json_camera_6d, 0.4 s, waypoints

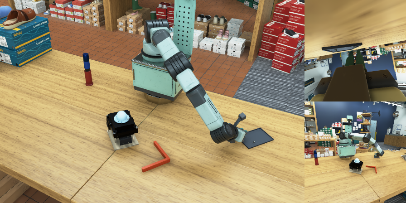R 424 144 1442, 62 7 78, -70 -40 59, 10. Camera 973, 0 -82 -57
{"arm": {"position": [0.424, 0.144, 1.442], "rotation": [-0.356, 0.912, 0.204, -0.700, -0.405, 0.588], "gripper": 0.010}}

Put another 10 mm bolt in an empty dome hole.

{"arm": {"position": [0.423, 0.154, 1.450], "rotation": [-0.362, 0.909, 0.208, -0.688, -0.411, 0.598], "gripper": 0.010}}
